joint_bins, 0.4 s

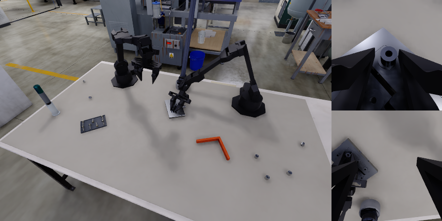R joints 53 23 52 -2 107 56, 337 -111 258, 1 -4 -100, -6 -100 4, 66. L joints 80 29 105 -74 48 119, 287 21 29, 76 -21 -61, -26 -96 0, 26. Camera 967 231 738, -66 -25 -71, -34 94 -2

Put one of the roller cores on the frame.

128 128 128 128 128 128 255 128 125 128 129 128 124 101
